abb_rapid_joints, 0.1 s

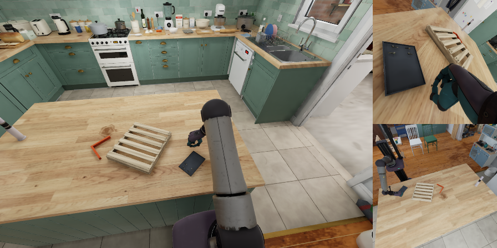R joints 1 64 -16 76 -119 -65 43, 581 21 22, 0 3 -100, 3 100 3, 0, tips 18 39 106, 19 52 108, 7 44 68, -10 42 60, -21 40 55. Torso joints 679. Base. Camera 24 143 807, 70 -9 -71, -13 -99 0
MoveAbsJ [0.8,64.3,-15.7,76.3,-119.1,-65.4,43.5], vmax, fine, tool0;
g_MoveTo 0.0;
Set_thumb [17.6,39.2,105.8];
Set_index [19.1,51.7,107.7];
Set_middle [6.7,44.3,67.5];
Set_ring [-9.9,41.7,59.9];
Set_little [-21.1,40.1,54.6];
Set_torso [678.6];
Set_base [0.0,0.0,0.0];

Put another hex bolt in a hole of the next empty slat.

MoveAbsJ [1.8,64.3,-15.7,77.9,-110.1,-56.9,50.5], vmax, fine, tool0;
Set_thumb [17.4,41.5,104.8];
Set_index [19.0,49.9,106.2];
Set_middle [6.7,43.8,67.8];
Set_ring [-9.9,41.5,59.9];
Set_little [-21.0,39.6,55.0];
